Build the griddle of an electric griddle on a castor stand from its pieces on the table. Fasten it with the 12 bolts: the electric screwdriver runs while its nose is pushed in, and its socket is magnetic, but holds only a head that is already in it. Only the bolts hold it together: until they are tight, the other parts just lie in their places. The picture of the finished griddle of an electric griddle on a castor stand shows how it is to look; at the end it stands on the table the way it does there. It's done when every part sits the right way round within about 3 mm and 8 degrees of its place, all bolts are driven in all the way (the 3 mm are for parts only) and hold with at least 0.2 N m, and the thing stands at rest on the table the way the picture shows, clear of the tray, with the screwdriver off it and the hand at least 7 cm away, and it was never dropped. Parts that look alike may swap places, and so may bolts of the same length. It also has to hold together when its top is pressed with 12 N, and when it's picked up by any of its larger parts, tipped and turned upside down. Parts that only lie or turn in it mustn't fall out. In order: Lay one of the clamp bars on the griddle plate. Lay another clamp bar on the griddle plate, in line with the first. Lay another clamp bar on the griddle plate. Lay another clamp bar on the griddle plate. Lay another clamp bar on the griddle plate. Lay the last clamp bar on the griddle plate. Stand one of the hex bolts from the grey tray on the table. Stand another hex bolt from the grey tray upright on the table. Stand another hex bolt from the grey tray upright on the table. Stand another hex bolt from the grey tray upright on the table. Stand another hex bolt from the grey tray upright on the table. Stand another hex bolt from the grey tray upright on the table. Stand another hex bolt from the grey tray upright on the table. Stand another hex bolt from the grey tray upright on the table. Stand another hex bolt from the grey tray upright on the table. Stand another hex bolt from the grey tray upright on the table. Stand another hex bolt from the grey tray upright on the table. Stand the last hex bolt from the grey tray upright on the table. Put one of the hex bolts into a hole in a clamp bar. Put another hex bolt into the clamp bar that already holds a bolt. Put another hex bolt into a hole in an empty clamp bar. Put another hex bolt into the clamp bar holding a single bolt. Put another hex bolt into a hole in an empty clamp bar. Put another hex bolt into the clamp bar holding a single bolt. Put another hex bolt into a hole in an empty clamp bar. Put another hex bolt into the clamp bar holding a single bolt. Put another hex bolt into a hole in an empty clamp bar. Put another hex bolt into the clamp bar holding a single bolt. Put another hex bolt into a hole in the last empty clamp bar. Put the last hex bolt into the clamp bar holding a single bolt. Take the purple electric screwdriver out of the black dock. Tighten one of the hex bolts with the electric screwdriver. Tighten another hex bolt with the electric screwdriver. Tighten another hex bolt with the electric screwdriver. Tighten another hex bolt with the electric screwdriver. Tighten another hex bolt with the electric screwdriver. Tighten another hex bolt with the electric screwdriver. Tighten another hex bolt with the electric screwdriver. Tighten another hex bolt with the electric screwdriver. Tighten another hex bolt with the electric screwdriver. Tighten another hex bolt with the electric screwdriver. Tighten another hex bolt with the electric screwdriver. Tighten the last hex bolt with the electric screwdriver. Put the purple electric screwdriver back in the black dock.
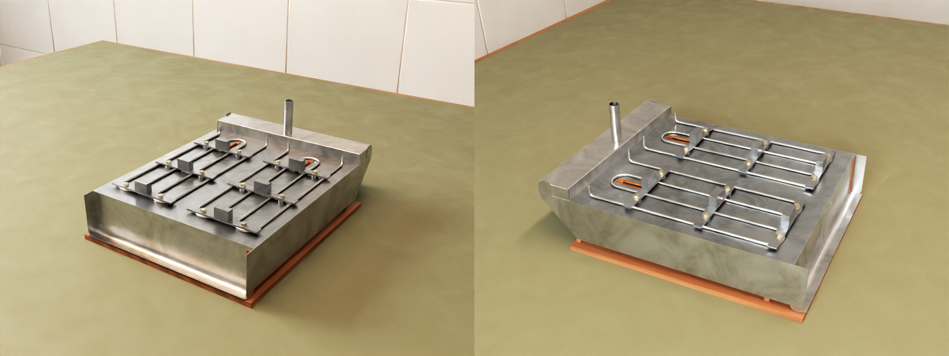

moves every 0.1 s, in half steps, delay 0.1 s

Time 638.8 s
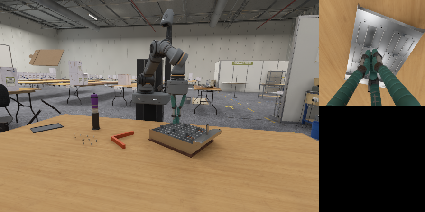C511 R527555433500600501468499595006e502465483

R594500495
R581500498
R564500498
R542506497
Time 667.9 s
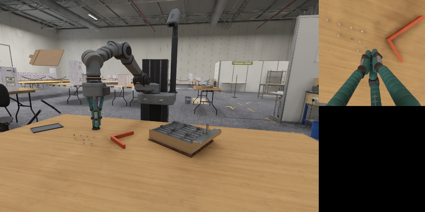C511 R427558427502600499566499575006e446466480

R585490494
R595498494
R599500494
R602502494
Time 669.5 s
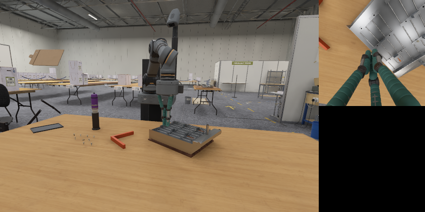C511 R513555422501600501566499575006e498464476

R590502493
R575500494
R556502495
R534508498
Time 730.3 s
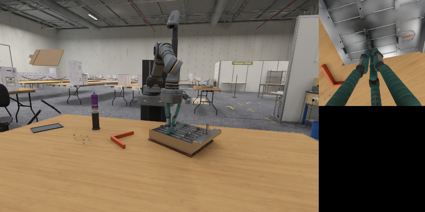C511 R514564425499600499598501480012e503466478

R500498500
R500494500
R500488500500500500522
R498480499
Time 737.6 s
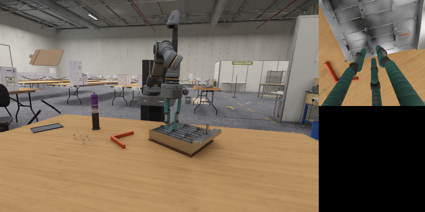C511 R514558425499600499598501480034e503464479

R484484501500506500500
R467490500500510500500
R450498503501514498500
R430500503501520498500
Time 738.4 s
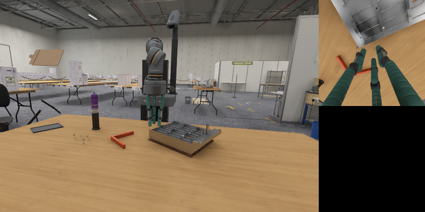C511 R490555425500600499590500456034e487460481

R401498506500530500500
R399498504500530500500
R399500504500530500500
R401500506500528500500
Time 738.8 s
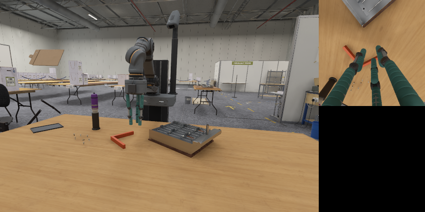C511 R470555427500600499579500438034e477460482

R401500506500528500500
R401500506500530500500
R402500504500530500500
R400500503500530500500
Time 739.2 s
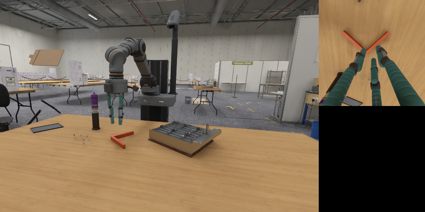C511 R448555428501600500563499422034e464462482

R400502503502530501500
R405504504500528500500
R416506502500524500500
R430514503499520502500
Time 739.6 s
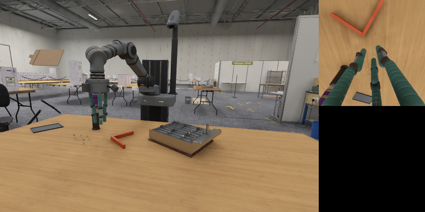C511 R424556429501600500542500409034e448469480

R449526502499516502500
R469542502500510500500
R484552501
R493552500499502502500
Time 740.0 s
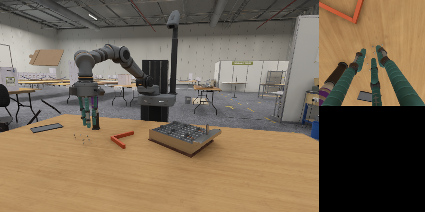C511 R415563429501600500532500405034e442475478

R498544499
R500532500
R500522500
R501514498
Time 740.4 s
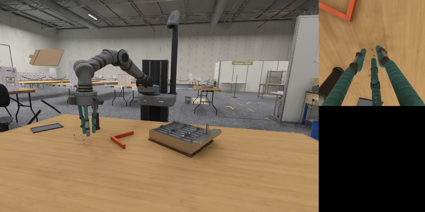C511 R414572429501600500532500405034e442478477

R501508498
hold
hold
hold
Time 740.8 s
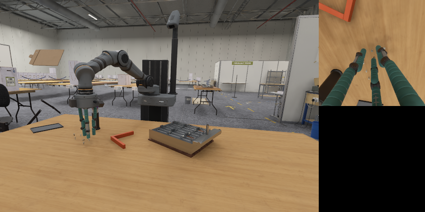C511 R414573429501600500532500405034e442478477

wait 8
R500502500500500500481
R500506500501500498500
R500510500
R497514500500500497500
R497514500
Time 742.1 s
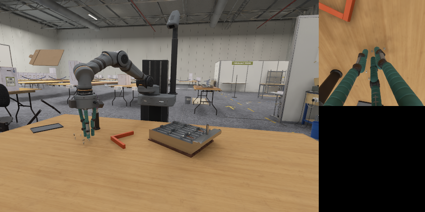C511 R414574429501600500532500405018e441479476

R497516500
R500516500
R503512500
R501506498
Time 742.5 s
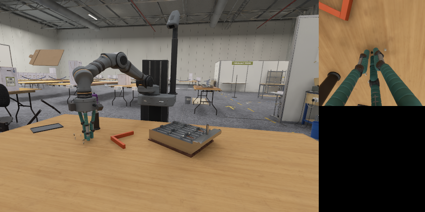C511 R414578429502600500532499405015e440481476

R500502500
hold
hold
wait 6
R500500500500500500485
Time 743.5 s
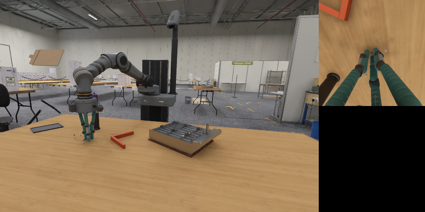C511 R414579429502600500532499405015e440481476

hold
hold
hold
hold
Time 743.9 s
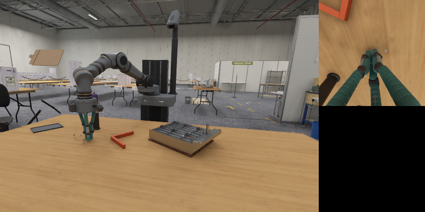C511 R414579429502600500532499405006e440481476

hold
hold
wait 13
R500494500
R500486500
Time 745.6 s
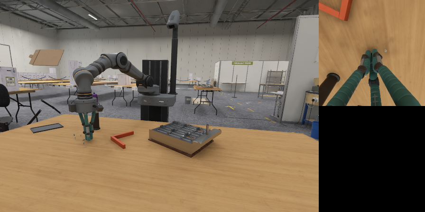C511 R414578429502600500532499405006e440481476

R500476500
R500468500
R500458500
R502448501
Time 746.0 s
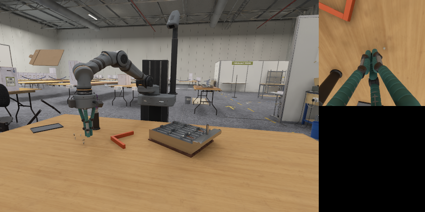C511 R414571429502600500532499405006e441478477

R506438502
R514434501
R532444501
R550462503
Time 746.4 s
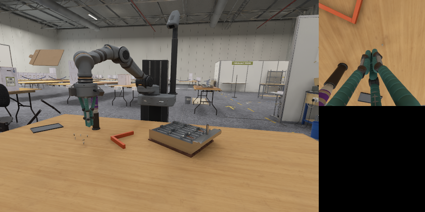C511 R416559429502600499532499405006e442473480

R572480504
R588492506
R599498504
R604500505
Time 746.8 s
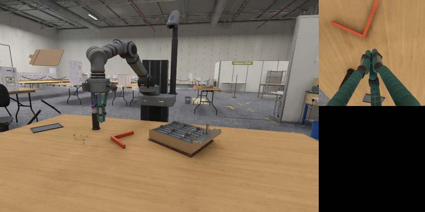C511 R436555430502600500532499405006e457463482

R605500506
R605500506
R605500506
R605500506502500501500
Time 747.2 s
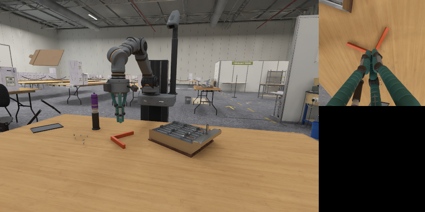C511 R456555431502600500532499405006e468459484

R605500506
R604498505
R604498505
R604500505
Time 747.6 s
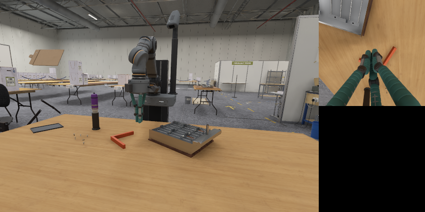C511 R482555433501600500531500405006e486456486

R605500506
R605500506
R602500507
R598500506
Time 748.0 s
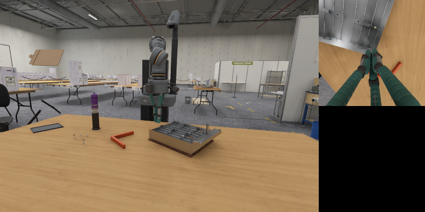C511 R505555434501600501531500405006e499456487

R582498504
R565500504
R543508502498500499500
R524516501
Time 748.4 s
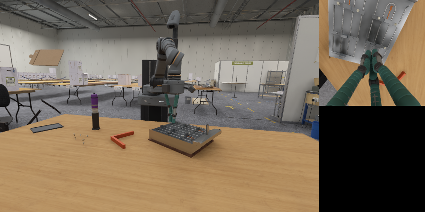C511 R520555435501600500531500405006e508458488

R512522501
R503522500500500500500
R498516499
R498510499
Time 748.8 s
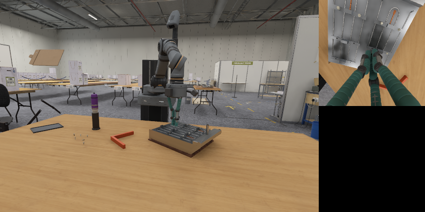C511 R521560435501600500531500405006e509459486

hold
R500502500
hold
hold
hold
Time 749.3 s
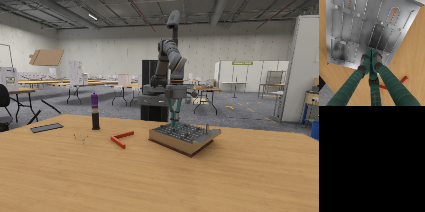C511 R521560435501600500532500405006e509459486

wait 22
R503502500
R504504498
R507506498
R507506498
R504506498
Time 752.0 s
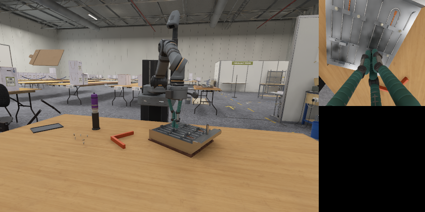C511 R522561435501600500532500405006e510460485

R501506498
R500504500
hold
hold
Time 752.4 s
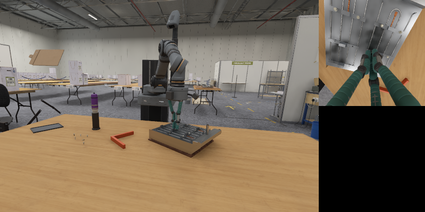C511 R522562434501600500532500405006e510461485

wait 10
R500502500
R500502500501500498500
hold
hold
hold
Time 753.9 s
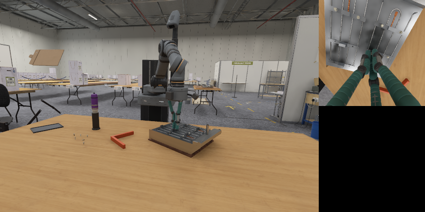C511 R522563434501600501532500405006e510461485

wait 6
R500502500
R500508500e506510502
R500512500
R502510501
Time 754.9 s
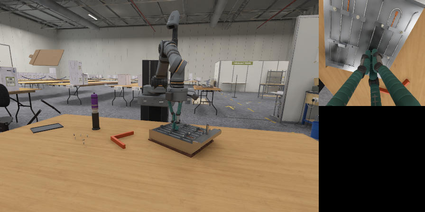C511 R522564434502600501532500405006e510462485

R500504500
R500500500
hold
hold
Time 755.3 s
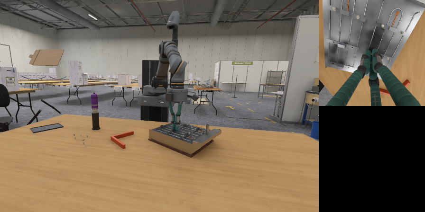C511 R523564434501600501532500405006e511462485

hold
hold
hold
hold
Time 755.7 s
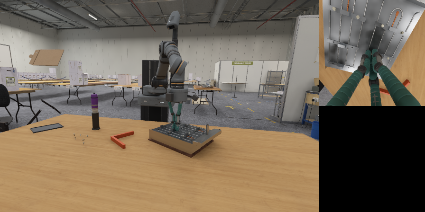C511 R523564434501600501532500405006e511462485

hold
hold
hold
hold
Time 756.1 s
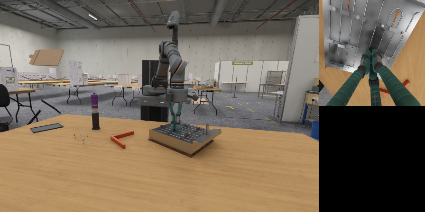C511 R523564434501600501532500405006e511462485

hold
R500502500
hold
R498504499
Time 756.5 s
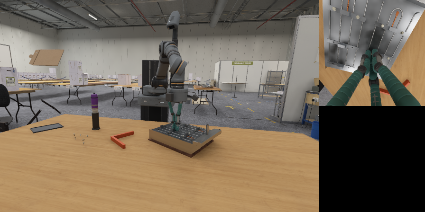C511 R523564434501600501532500405006e511462485

hold
hold
R500504500
hold
hold
R499504502
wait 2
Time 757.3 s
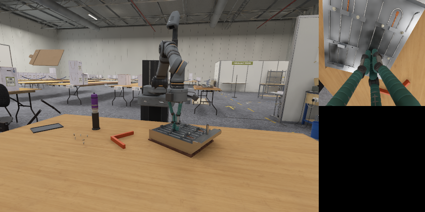C511 R523564435502600500532500405006e511462485

R497504500
hold
R498504499
hold
R500502500
hold
R500500500
hold
R500500500500500500514
R500500500500500500506
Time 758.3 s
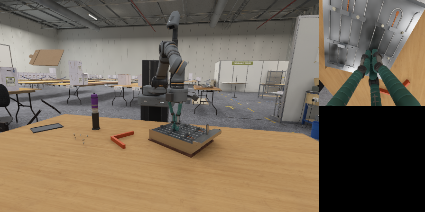C511 R523564435501600501532500405006e511462485

hold
hold
R500498500
R500494500
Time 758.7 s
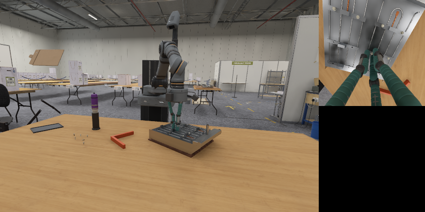C511 R523564435501600501532500405012e511462485

R500488500500500500522
R500482500
R500480500
R500482500
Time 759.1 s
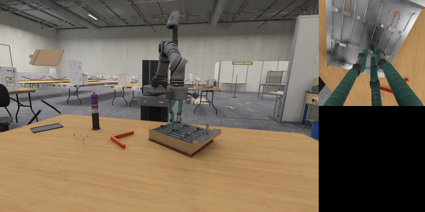C511 R523560435502600501531500405032e510461486

R500488500
hold
hold
R498500499
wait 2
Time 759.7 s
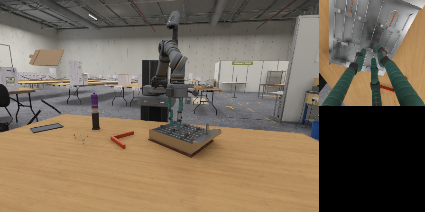C511 R522559434501600501532500405034e510461486

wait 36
R500496500
R500490500
R497486500
R490484500500502500500
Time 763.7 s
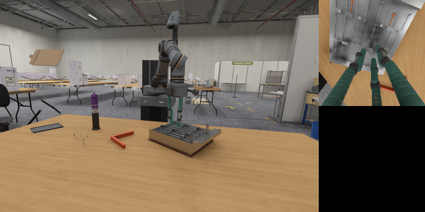C511 R522557434501600501532500405034e510460487

R480486497500506500500
R462492494500512500500
R442498491500516500500
R423500490500520500500
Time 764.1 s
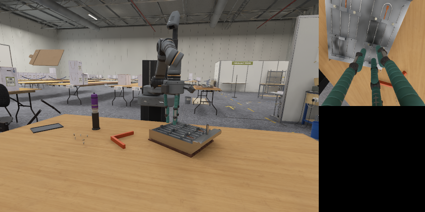C511 R514555433501600500524500403034e505459487

R408500489502524501500
R404500488502526501500
R402502487500528500500
R402502487500528500500
